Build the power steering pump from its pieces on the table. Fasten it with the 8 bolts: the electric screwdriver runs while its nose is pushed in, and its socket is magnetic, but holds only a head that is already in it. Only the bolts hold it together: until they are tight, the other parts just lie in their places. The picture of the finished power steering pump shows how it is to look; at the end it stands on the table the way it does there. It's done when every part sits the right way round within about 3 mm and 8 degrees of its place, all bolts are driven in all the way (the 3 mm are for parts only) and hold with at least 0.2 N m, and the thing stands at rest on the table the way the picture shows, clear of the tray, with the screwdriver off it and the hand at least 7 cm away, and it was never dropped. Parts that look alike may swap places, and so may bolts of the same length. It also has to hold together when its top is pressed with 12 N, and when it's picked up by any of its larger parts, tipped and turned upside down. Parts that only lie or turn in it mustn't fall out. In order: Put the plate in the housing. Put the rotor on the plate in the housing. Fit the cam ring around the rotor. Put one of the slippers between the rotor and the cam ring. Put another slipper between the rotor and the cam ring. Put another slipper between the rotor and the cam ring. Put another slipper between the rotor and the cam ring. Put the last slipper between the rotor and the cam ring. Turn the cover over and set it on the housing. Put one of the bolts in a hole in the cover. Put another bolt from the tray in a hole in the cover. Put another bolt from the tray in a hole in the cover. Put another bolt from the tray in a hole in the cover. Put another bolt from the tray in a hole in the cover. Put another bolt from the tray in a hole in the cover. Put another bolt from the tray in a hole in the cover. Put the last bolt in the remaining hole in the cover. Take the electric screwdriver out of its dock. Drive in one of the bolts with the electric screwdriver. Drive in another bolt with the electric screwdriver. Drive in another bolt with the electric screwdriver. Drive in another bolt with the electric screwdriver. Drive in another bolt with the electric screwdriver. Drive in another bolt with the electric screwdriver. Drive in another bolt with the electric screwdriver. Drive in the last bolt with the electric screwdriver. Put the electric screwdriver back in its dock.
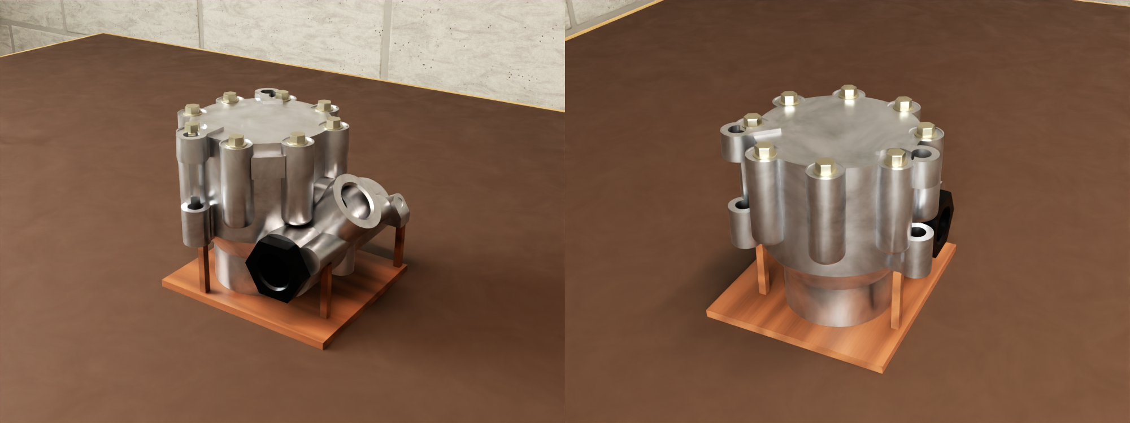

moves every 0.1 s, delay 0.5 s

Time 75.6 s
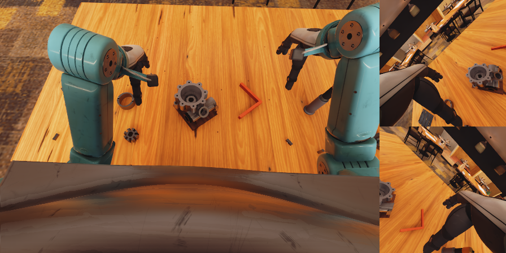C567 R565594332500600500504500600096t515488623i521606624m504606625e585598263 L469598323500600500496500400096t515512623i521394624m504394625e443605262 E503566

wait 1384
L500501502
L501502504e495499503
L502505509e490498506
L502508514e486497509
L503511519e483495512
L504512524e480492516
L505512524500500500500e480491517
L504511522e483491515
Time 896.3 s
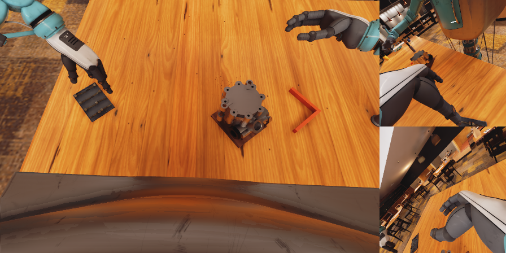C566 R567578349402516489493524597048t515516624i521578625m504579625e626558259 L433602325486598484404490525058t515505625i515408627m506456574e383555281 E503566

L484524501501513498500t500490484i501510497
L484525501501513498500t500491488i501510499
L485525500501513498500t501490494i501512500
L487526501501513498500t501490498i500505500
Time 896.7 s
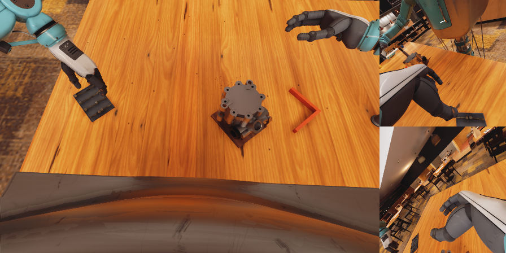C566 R567578349402516489493524597048t515516624i521578625m504579625e626558259 L428610326487598487408493538043t515496624i516420613m506456574e384557281 E503566

L489528501500513498500t502489499i501505500
L491529501500514497500
L493530501501513497500t501493500
L494529500501512498500t499502500i500503499
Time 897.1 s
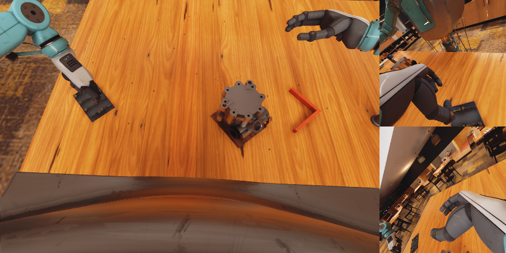C566 R567578349402516489493524597048t515516624i521578625m504579625e626558259 L422620326488599490416495554024t516483607i517432607m506456574e386561282 E503566

L496526500500509499500t500498498i501508497m500500497
L498521500500506499500t501492496i502512494
L499514500500504500500i502509495m500500497
L499508500t500502502i499493503m500500503
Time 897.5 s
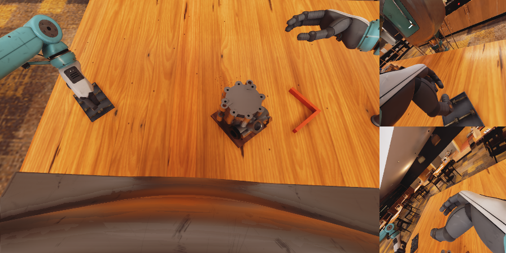C566 R567578349402516489493524597048t515516624i521578625m504579625e626558259 L417632326491599492428499570009t518471606i518438608m506456574e391565285 E503566

L500504501t499504503i498490505m500500502
Lm500500502
Lt500501501m500500501
hold
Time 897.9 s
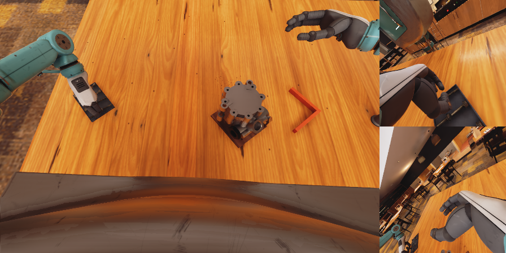C566 R567578349402516489493524597048t515516624i521578625m504579625e626558259 L416642326492599493437500578000t518465604i520447603m506456571e397569287 E503566

hold
hold
hold
hold
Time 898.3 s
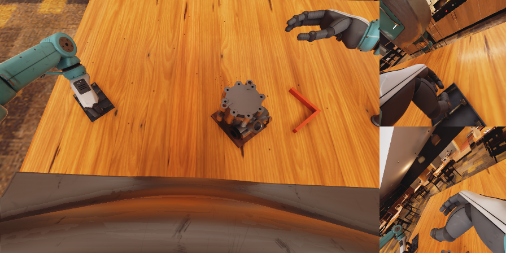C566 R567578349402516489493524597048t515516624i521578625m504579625e626558259 L416643327491599493438500578005t518468606i518439608m506456574e398570288 E503566

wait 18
L500502500
L500504500
L500508500501500500500
L500510500i500501500
L500509501500496500500
L499505503500492500500t500499500
L497502504500489500500t500498499i500501499
L496501504500488500500t500496498i500503498m500500497
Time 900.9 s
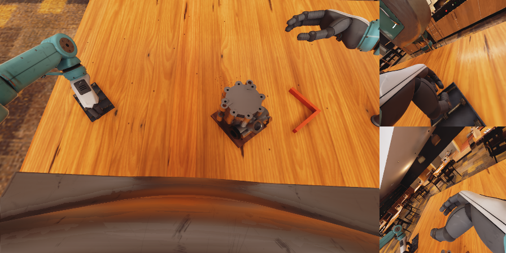C566 R567578349402516489493524597048t515516624i521578625m504579625e626558259 L416645327491599494438500578005t518468606i518438608m506456574e399570288 E503566

L497502503500491500500
L498502502500494500500t500497499i500503499m500500497
L499502501t500502502i500499502m500500503
L499503500m500500502
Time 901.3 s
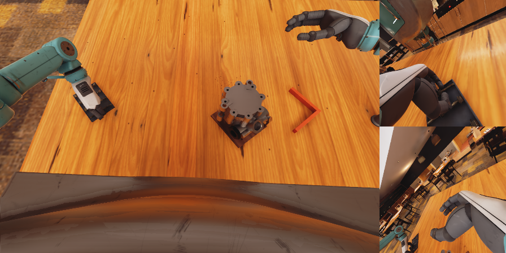C566 R567578349402516489493524597048t515516624i521578625m504579625e626558259 L415648327492599494432499573005t518467606i518439608m506456574e400571288 E503566

Lt500504502m500500502
Lt500504502m500500501
Li499498500
hold
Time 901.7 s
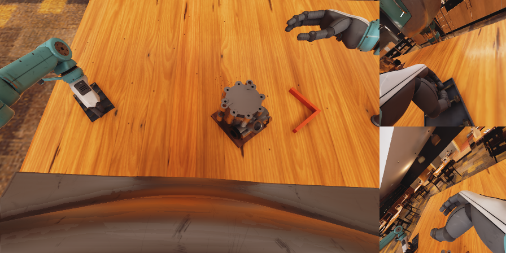C566 R567578349402516489493524597048t515516624i521578625m504579625e626558259 L414648329493599493424499565000t518463604i519442606m507457571e400572288 E503566

hold
Lt500503502
hold
Li500500501
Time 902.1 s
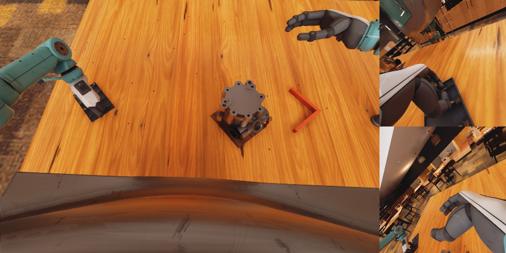C566 R565578350402516489493524597048t515516624i521578625m504579625e624558260 L413648331493599493424499565002t518466606i519441608m507457574e398571290 E503566

Lt500499501i500502501
L499502499t500495500i501505501
L499501499t500495499i501505500
Li501505500
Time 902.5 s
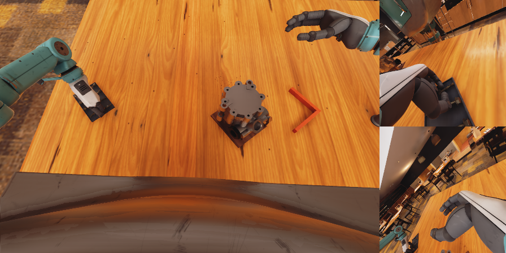C566 R565578350402515489493524597048t515516624i521578625m504579625e624558260 L413648331492599493424499565004t518467607i518439607m507457574e398571290 E503566

L500500500i501506499
Lt500499500
Lt500502499i500501499
Lt500499498i500501498m500500498
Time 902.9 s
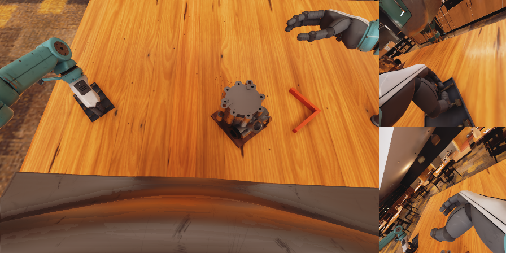C566 R565578350402515489493524597048t515516624i521578625m504579625e624558260 L413648331493599493424499565000t518465607i519442608m507457574e398571290 E503566

Lm500500497
Lt500497499i500503499m500500497
Lm500500497
Lm500500497
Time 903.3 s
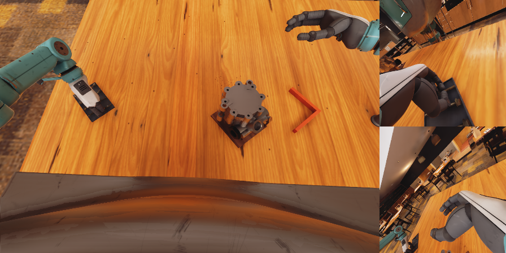C566 R567578349402516489493524597048t515516624i521578625m504579625e626558259 L414648329493599492424499565000t518463607i519447608m507457574e400571288 E503566

Lt501497499m500500497
Lm500500497
Lm500500497
hold
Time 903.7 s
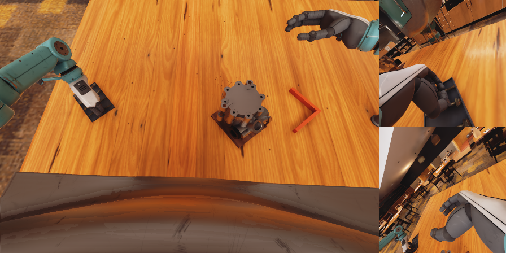C566 R567578349402516489493524597048t515516624i521578625m504579625e626558259 L414648329493599492424499565000t518463605i519447607m507457571e400572288 E503566

Lm500499498
hold
hold
hold
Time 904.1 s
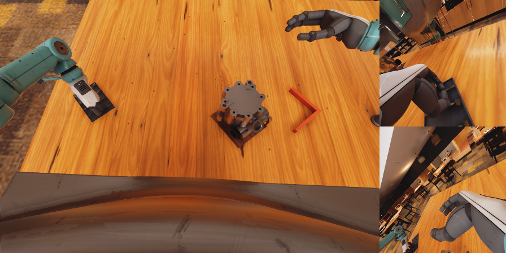C566 R567578349402516489493524597048t515516624i521578625m504579625e626558259 L414648329493599493424499565000t518463606i519447608m507456567e400571288 E503566

hold
hold
hold
hold
hold
hold
hold
Lt500497499
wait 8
R501500499501500499500 L500499500
R502500498502501498500 L500496500
R504501496504501497500 L502490500501500499500e490494497
R506501494506502496500 L506484500502499498500
R508502491509502493500 L511477500503498497500
R511502488512503491500 L517471500504497495500
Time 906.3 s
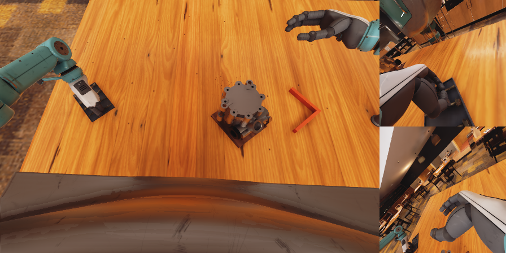C566 R567578349402516489493524597048t515516624i521578625m504579625e626558259 L414648329493599492424499565000t518463606i519447608m507455565e400571288 E503566

R513502486513503490500 L523468501506496494500
R513502485513504489500e508495475 L531467502508496492500
R513503485514504489500 L537468502508496491500
R514503485514503489500e506494475 L541471502508495491500
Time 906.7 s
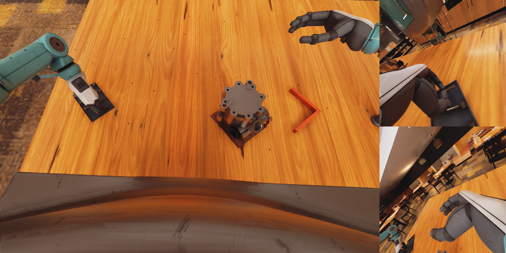C566 R569578347403521492496518598048t515516624i521578625m504579625e628557256 L416643329494600494423499564000t518463606i519447608m507455565e397569287 E503566

R514502485514503488500e505493476 L543474502509495491500
R513503485513504488500 L544476502509495491500
R512503485513504488500e503494476 L545479502509495492500e499500498
R512503486513503488500 L547481502510495492500
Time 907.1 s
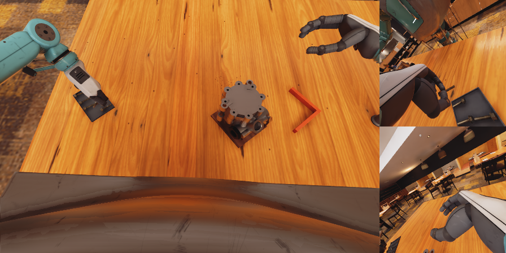C566 R574580341407537503503499600048t515516624i521578625m504579625e631554247 L427629330504600505420500560000t518463606i519447608m507455565e389566281 E503566

R512504485513503488500e497509473 L548482502510495492500
R513503485512504488500e494516470 L548484502510495492500
R513503484512504487500 L548486503510495492500
R513504484512504487500 L549487502510496492500
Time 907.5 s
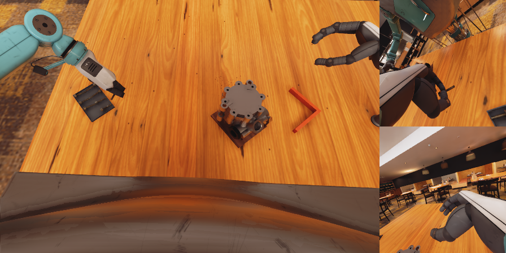C566 R580581336415550517506478597048t515516624i521578625m504579625e634551237 L446618331515597518416503554000t518463606i519447608m507455565e386566278 E503566

R513504485512504487500 L550488502511496493500
R513504485512503486500 L550490502511495493500
R512504485512503486500 L549491502511495493500
R512505485512504486500 L549492502511495493500i501503498
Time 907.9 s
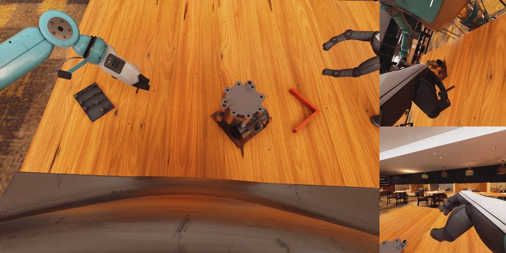C567 R585586331427560532506459591048t515516624i521578625m504579625e632557226 L466614334523592533413504548000t518463606i519447608m507455565e387571280 E503566

R511506485511504486500 L550492503511495494500
R511507485511504486500 L551493503511495494500
R511507486511503486500 L551495502511495494500
R511506487510503487500 L551497502512495494500
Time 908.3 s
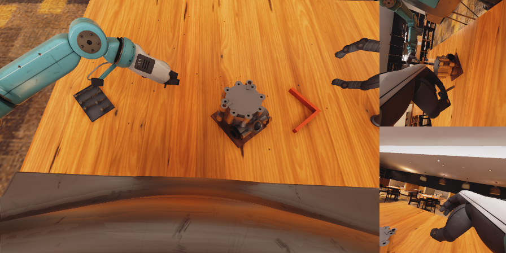C566 R590585325442567547500443582048t515516624i521578625m504579625e626561214 L486606336529583548410506544000t518463606i519447608m507455565e393572285 E503566

R510506488509503488500 L550499503512495495500
R508505490508503490500 L549502503511495496500
R506504493506502492500 L543505503510496496500
R504503495503501494500 L535509502508497497500
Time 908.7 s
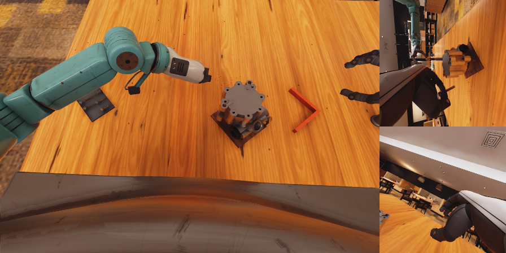C566 R597588319459568561491431571048t515516624i521578625m504579625e620570203 L509602336532571562408508538000t518463606i519447608m507455565e407580286 E503566

R502502497502500497500 L526511502506497498500
R501501499501500499500 L517511501504498499500
L509509501
L503507501501500500500
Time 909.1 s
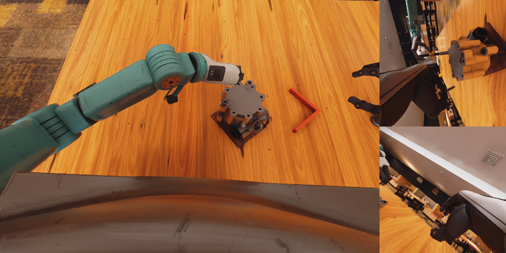C566 R600589315473565571483424563048t515516624i521578625m504579625e606579198 L528601339533558574406510533000t518463606i519447608m507455565e424588288 E503566

hold
L499502500
hold
hold
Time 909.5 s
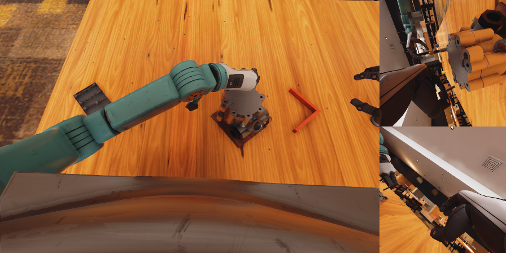C566 R601590314476564573480423561048t515516624i521578625m504579625e603582197 L538604340532551580406510531000t518463606i519447608m507455565e435593284 E503566

hold
hold
hold
hold
Lt501498499
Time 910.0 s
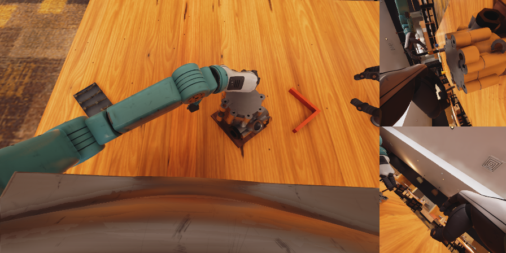C566 R601590314476564573480423561048t515516624i521578625m504579625e603582197 L538606340532551580406510531000t518463606i519447608m507455565e436593284 E503566

hold
hold
hold
hold
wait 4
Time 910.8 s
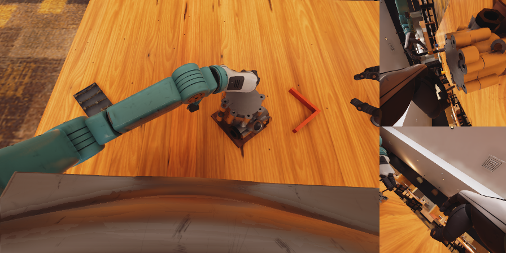C566 R603590313476564573479423561048t515516624i521578625m504579625e605582196 L540606339531551580405510531000t518463606i519447608m507455565e438594282 E503566

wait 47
L500501500500500501500
L499502499500501502500
L499503499500502503500
L498503499500502503500i500503498
L499503499
L500503499500501501500
L501502500
L501501501
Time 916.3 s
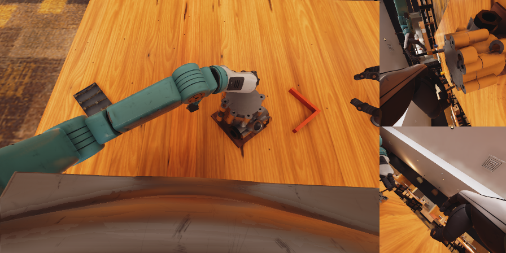C566 R601590314476564573480423561048t515516624i521578625m504579625e603582197 L538606340532552580406508532000t518463606i519447608m507455565e436593284 E503566

L501501501501500500500
hold
L500500500504500499500
L499500499507500497500t500497499
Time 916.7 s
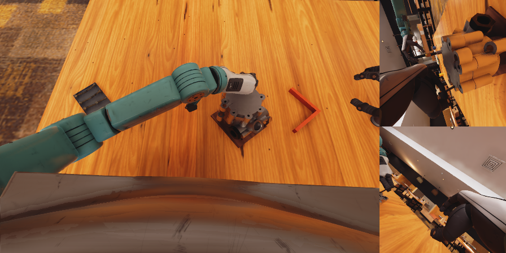C566 R601590314476564573480423561048t515516624i521578625m504579625e603582197 L538608340532552579406506534000t518463606i519447608m507455565e435592285 E503566

L499501497509499496500
L499501496510499496500
L499501496510500496500
L498502497510500496500t500498499
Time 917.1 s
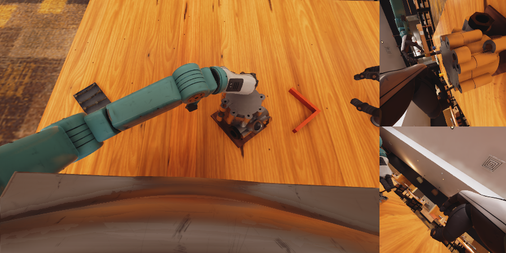C566 R601590314476564573480423561048t515516624i521578625m504579625e603582197 L538608340532551580406505534000t518463606i519447608m507455565e435592285 E503566

L499502497509500497500
L499501497507500498500
L499500499504500498500
hold
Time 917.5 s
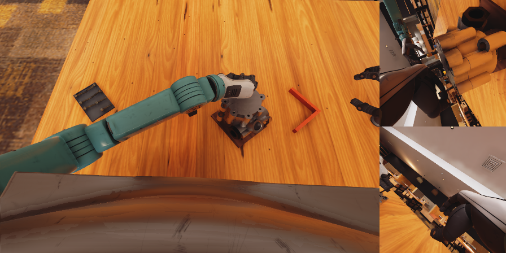C566 R601590314476564573480423561048t515516624i521578625m504579625e603582197 L538608339534539586406506534000t518463606i519447608m507455565e434596280 E503566

hold
hold
hold
hold
